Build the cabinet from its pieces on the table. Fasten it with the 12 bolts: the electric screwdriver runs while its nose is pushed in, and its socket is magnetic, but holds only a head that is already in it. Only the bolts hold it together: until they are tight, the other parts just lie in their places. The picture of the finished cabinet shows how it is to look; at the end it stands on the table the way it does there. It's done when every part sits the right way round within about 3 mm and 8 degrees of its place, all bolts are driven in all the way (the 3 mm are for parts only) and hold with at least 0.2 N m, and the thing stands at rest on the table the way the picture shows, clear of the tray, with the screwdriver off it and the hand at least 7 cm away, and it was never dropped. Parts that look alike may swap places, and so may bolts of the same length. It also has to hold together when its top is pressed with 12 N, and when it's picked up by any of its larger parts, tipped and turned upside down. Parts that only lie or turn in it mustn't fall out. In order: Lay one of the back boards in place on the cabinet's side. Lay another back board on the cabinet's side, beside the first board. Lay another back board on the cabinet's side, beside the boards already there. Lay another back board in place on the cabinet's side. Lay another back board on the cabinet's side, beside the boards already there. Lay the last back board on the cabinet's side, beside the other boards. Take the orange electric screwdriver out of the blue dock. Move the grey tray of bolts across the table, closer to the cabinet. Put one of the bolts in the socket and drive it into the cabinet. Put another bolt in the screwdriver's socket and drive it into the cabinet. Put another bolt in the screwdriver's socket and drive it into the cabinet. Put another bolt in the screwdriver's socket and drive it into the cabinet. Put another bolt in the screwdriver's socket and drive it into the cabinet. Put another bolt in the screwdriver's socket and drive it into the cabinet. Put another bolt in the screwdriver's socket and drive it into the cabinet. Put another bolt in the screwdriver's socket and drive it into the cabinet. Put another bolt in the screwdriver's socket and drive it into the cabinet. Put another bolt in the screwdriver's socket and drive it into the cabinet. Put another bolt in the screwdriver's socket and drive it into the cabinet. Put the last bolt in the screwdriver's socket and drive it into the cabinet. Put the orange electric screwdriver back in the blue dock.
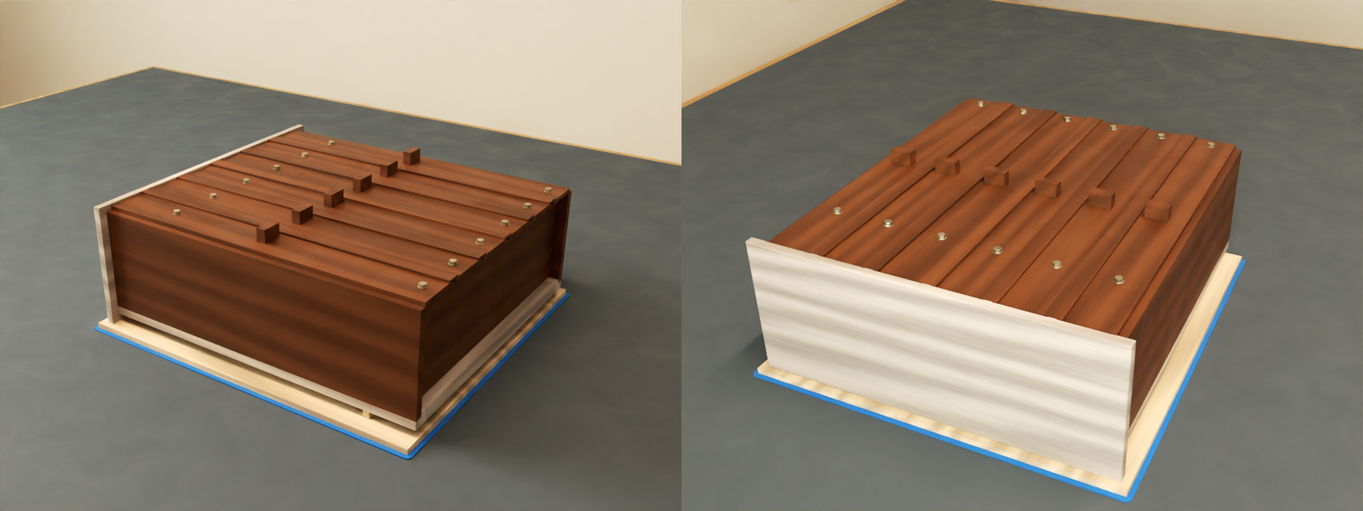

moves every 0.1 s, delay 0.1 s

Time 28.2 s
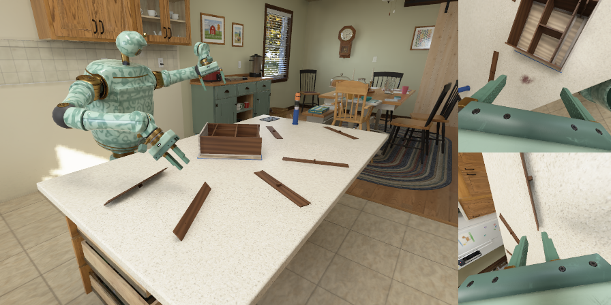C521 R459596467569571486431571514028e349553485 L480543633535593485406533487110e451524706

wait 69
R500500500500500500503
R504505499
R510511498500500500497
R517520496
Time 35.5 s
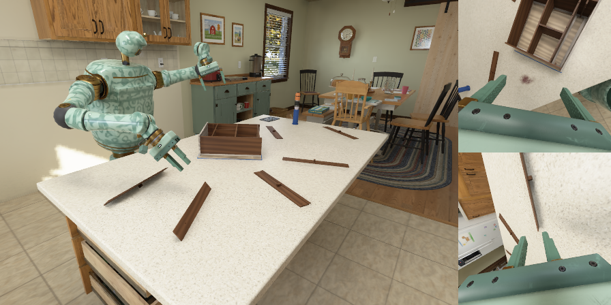C521 R461598466569571486431571514028e352554486 L480543633535593485406533487110e451524706

R522526495500501500497
R523528494
R522526495500501500497
R517520496
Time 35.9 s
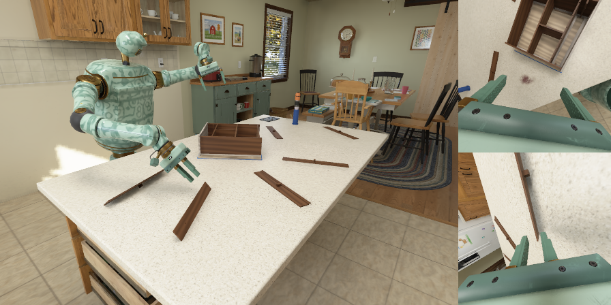C521 R471610464569571486430570515022e364560492 L480543633535593485406533487110e451524706

R513514498499500500497
R512512498
R511511498
R508507498
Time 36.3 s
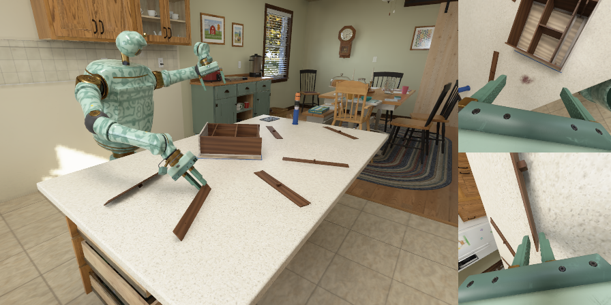C521 R476616463569571486430570514019e373562497 L480543633535593485406533487110e451524706

R505504499
hold
hold
hold
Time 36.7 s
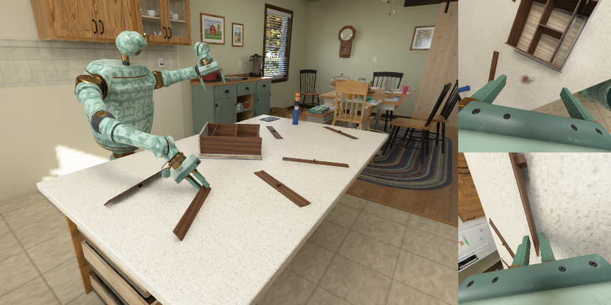C521 R478617462569571486430570514019e375563499 L480543633535593485406533487110e451524706

R499499500500500500497
hold
R500500500500500500497
R500500500
R500499500500500500497
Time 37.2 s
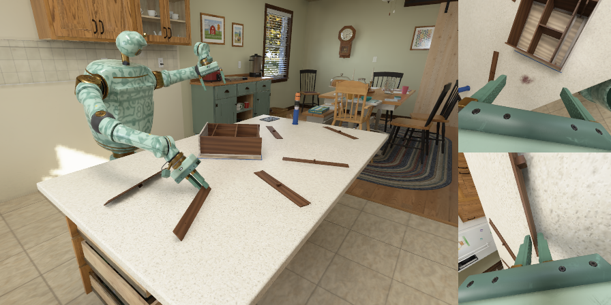C521 R478617462569571486430570514013e375563499 L480543633535593485406533487110e451524706

hold
R499499500500500500497
hold
R499499500500500500497
